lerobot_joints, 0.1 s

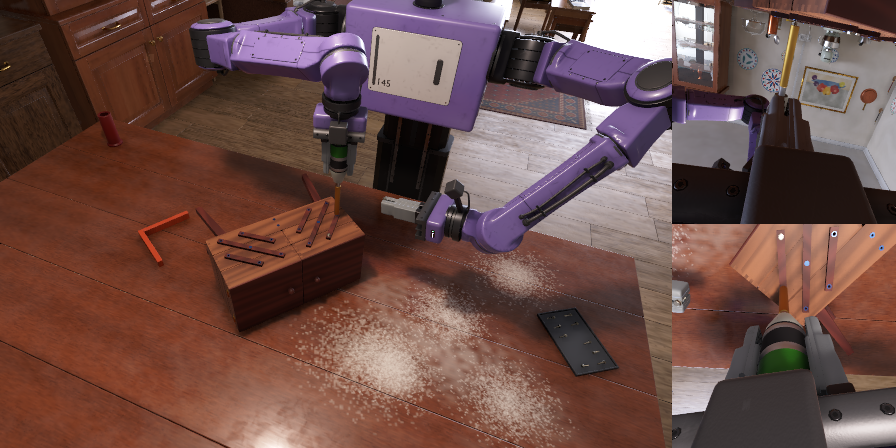R joints 94 33 98 111 -41 -122 106, 419 -59 290, 0 0 -100, 26 -97 0, 37. L joints 113 45 33 109 51 -60 56, 428 55 231, -10 -99 -14, 99 -10 0, 2. Torso joints 769. Base. Camera 1066 182 785, -68 -25 -69, -38 93 3
{"right_j1.pos": 93.6, "right_j2.pos": 32.6, "right_j3.pos": 98.5, "right_j4.pos": 111.2, "right_j5.pos": -41.2, "right_j6.pos": -122.1, "right_j7.pos": 106.5, "right_grip.pos": 39, "left_j1.pos": 112.8, "left_j2.pos": 45.3, "left_j3.pos": 32.9, "left_j4.pos": 108.6, "left_j5.pos": 51.2, "left_j6.pos": -59.9, "left_j7.pos": 55.9, "left_grip.pos": 2, "t1.pos": 768.9, "forward.pos": 0.0, "left.pos": 0.0, "turn_left.pos": 0.0}

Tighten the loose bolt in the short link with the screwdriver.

{"right_j1.pos": 93.0, "right_j2.pos": 32.6, "right_j3.pos": 98.3, "right_j4.pos": 111.2, "right_j5.pos": -42.1, "right_j6.pos": -121.7, "right_j7.pos": 106.1, "right_grip.pos": 29, "left_j1.pos": 112.7, "left_j2.pos": 45.2, "left_j3.pos": 33.0, "left_j4.pos": 108.4, "left_j5.pos": 51.3, "left_j6.pos": -60.0, "left_j7.pos": 56.0, "left_grip.pos": 0, "t1.pos": 768.8, "forward.pos": 0.0, "left.pos": 0.0, "turn_left.pos": 0.0}
